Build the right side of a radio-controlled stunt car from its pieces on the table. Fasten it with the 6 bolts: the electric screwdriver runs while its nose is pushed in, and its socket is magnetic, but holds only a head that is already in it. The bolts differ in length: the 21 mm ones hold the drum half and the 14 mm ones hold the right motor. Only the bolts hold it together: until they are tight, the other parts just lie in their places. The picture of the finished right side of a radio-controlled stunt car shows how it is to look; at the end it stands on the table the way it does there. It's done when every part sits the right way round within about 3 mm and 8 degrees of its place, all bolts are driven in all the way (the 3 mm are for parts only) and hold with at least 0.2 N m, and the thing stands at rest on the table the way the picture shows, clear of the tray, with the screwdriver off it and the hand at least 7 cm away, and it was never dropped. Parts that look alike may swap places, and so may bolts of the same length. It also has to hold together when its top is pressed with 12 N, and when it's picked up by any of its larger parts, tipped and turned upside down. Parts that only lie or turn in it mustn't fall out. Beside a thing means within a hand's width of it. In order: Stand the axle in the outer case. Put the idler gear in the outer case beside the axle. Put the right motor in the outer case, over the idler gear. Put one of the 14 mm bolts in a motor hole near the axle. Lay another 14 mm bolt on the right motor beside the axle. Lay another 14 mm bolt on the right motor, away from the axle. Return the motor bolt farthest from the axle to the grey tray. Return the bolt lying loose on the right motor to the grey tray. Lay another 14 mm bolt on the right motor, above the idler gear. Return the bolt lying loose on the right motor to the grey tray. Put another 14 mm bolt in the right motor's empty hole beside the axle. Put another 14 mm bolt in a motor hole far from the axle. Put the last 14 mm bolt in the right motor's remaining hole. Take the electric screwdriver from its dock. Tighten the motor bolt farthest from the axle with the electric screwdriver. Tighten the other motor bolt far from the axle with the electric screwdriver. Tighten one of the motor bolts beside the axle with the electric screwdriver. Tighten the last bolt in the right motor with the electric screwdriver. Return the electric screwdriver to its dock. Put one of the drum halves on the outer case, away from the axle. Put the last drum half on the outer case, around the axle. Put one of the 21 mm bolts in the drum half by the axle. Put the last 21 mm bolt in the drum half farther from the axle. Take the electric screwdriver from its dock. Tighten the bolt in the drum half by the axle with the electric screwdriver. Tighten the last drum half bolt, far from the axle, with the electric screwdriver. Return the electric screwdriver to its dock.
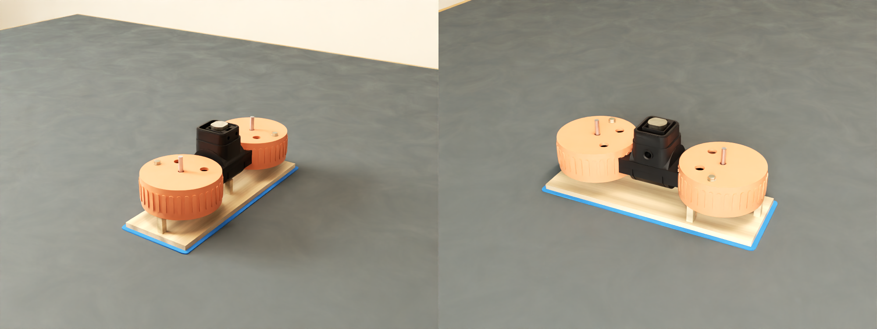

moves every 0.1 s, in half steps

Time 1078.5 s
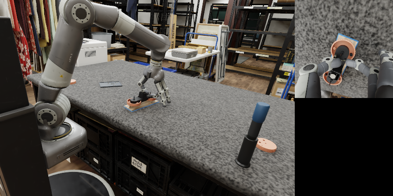C524 R507596480489599506587513452009t500482658i530607670m500515660r470607670e437498423

Rr500497502
R500498500i500498501r500497501
R500496500
hold
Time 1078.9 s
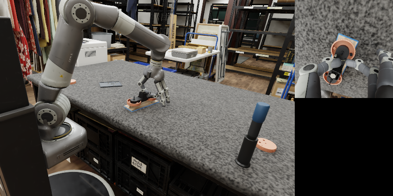C524 R507595480489599506587513452009t500482658i530603672m500515660r470602673e437498423

hold
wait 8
Rt500503499
hold
hold
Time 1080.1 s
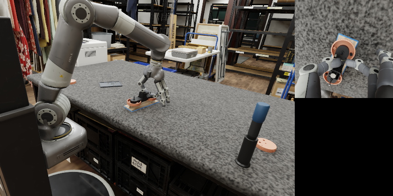C524 R507595480489599506587513452009t500482658i530602672m500514660r470602672e437498423

hold
Rt500504498
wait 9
Rm500495498
hold
hold
